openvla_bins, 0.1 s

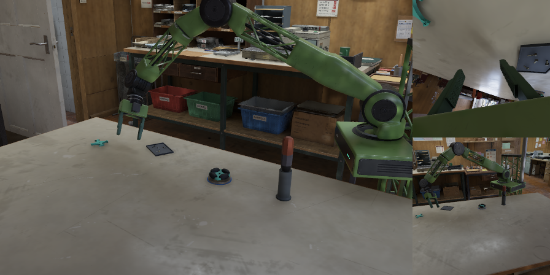R -315 -9 1546, -10 95 -31, 87 23 43, 76. Base. Camera 599, 0 -94 -35

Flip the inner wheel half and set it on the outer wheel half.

112 125 137 119 147 124 186 128 128 128
